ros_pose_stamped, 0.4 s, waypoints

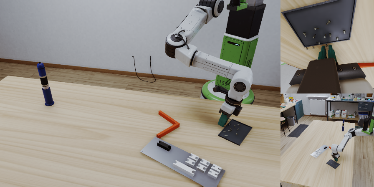R 664 366 22, 3 -17 -98, 99 14 0, 11. Base. Camera 1517 776 721, -56 -64 -53, -75 66 0
pose: {position: {x: 0.6635, y: 0.3662, z: 0.0220}, orientation: {x: 0.652, y: 0.754, z: -0.057, w: 0.066}}
gripper: {position: 0.0111}
base: {forward: 0.0000, left: 0.0000, turn_left: 0.000}

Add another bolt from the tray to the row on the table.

pose: {position: {x: 0.6629, y: 0.3747, z: 0.0405}, orientation: {x: 0.541, y: 0.838, z: -0.047, w: 0.053}}
gripper: {position: 0.0151}
